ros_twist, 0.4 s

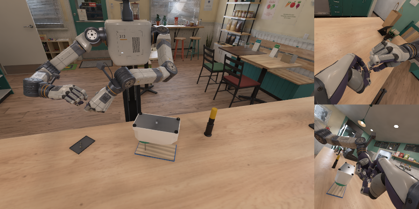R 545 -256 308, 17 69 -71, 43 60 68, 13, tips 17 27 107, 17 67 108, 7 43 75, -10 40 66, -21 39 60. L 541 -248 288, -57 -59 -57, -81 48 32, 0, tips 18 -39 106, 19 -52 108, 6 -45 64, -10 -43 57, -22 -41 52. Base. Camera 1192 -97 687, -81 22 -55, 25 97 2

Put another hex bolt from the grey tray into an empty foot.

right_twist: {linear: {x: 0.002, y: 0.022, z: -0.019}, angular: {x: -0.07, y: -0.26, z: 0.23}}
right_gripper: {position: 0.013}
right_thumb: {thumb_x: 0.000, thumb_y: 0.000, thumb_z: 0.000}
right_index: {index_x: 0.000, index_y: 0.000, index_z: 0.000}
right_middle: {middle_x: 0.000, middle_y: 0.000, middle_z: 0.000}
right_ring: {ring_x: 0.000, ring_y: 0.000, ring_z: 0.000}
right_little: {little_x: 0.000, little_y: 0.000, little_z: 0.000}
left_twist: {linear: {x: 0.000, y: 0.000, z: 0.000}, angular: {x: 0.00, y: 0.00, z: 0.00}}
left_gripper: {position: 0.000}
left_thumb: {thumb_x: 0.000, thumb_y: 0.000, thumb_z: 0.000}
left_index: {index_x: 0.000, index_y: 0.000, index_z: 0.000}
left_middle: {middle_x: 0.000, middle_y: 0.000, middle_z: 0.000}
left_ring: {ring_x: 0.000, ring_y: 0.000, ring_z: 0.000}
left_little: {little_x: 0.000, little_y: 0.000, little_z: 0.000}
cmd_vel: {linear: {x: 0.000, y: 0.000}, angular: {z: 0.000}}
